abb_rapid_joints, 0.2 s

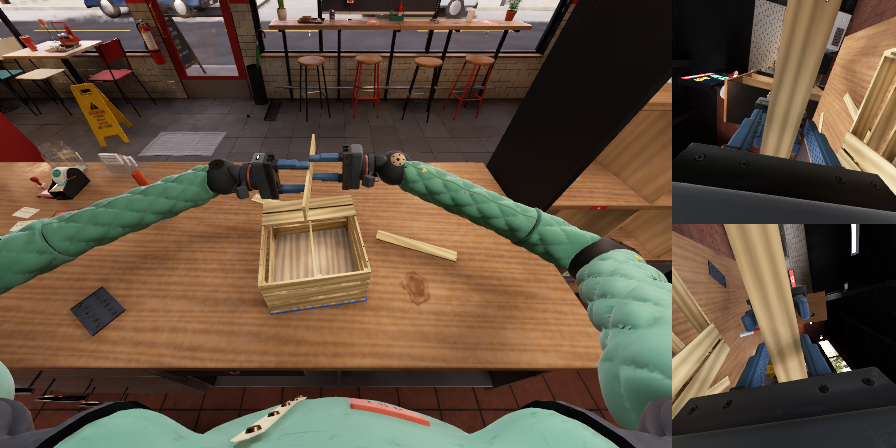R joints 53 42 -63 116 -47 27 -155, 668 57 1146, 1 100 0, 1 0 100, 45. L joints 51 59 -63 121 154 -33 7, 629 77 1145, -1 -100 0, -1 0 -100, 59. Torso joints 762. Base. Head 0 48. Camera 142 1 1519, 66 0 -75, 0 -100 0
T_ROB_R: MoveAbsJ [52.6,42.4,-63.0,116.0,-46.8,27.1,-154.7], vmax, fine, tool0;
T_ROB_R: g_MoveTo 44.5;
T_ROB_L: MoveAbsJ [51.4,58.5,-63.3,121.5,154.3,-32.8,6.7], vmax, fine, tool0;
T_ROB_L: g_MoveTo 58.5;
Set_torso [762.4];
Set_base [0.0,0.0,0.0];
Set_head [0.0,48.0];

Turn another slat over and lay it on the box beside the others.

T_ROB_R: MoveAbsJ [52.8,42.4,-63.0,116.0,-46.8,27.1,-154.6], vmax, fine, tool0;
T_ROB_R: g_MoveTo 35.0;
T_ROB_L: MoveAbsJ [50.9,58.9,-62.5,121.6,154.2,-33.3,6.9], vmax, fine, tool0;
Set_torso [760.9];
Set_head [0.0,47.9];
